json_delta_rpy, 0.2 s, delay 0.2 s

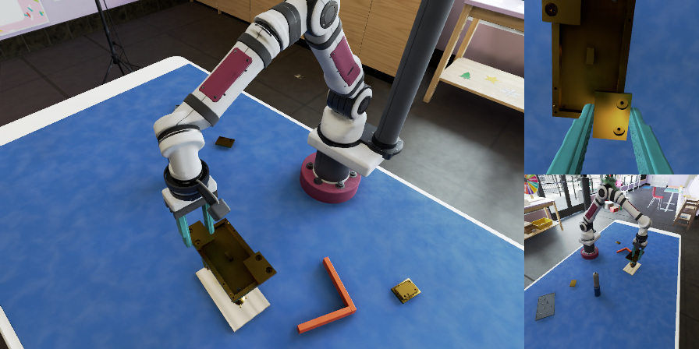R 442 -28 178, 1 0 -100, 99 -17 1, 37. Camera 628 296 724, -51 -46 -73, -68 73 2

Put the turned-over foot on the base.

{"arm": {"position": {"x": 0.3, "y": 0.9, "z": -6.7}, "grip": 0.34}}
